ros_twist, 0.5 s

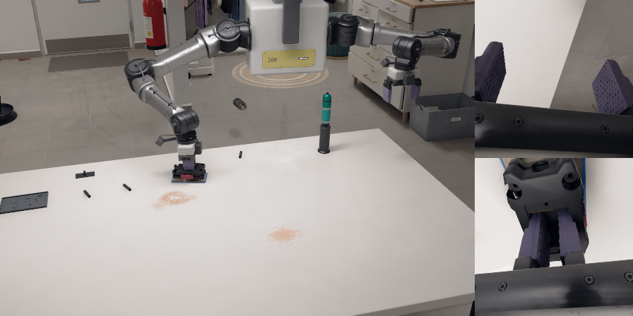R 448 -411 43, 1 3 -100, -99 16 0, 14. L 401 340 248, 1 0 -100, -14 99 0, 94. Base. Camera 2122 -390 948, -88 8 -46, 10 100 -2

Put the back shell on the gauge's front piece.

right_twist: {linear: {x: -0.003, y: 0.002, z: -0.005}, angular: {x: 0.00, y: 0.01, z: 0.02}}
right_gripper: {position: 0.026}
left_twist: {linear: {x: 0.000, y: 0.000, z: 0.000}, angular: {x: 0.00, y: 0.00, z: 0.00}}
left_gripper: {position: 0.094}
cmd_vel: {linear: {x: 0.000, y: 0.000}, angular: {z: 0.000}}
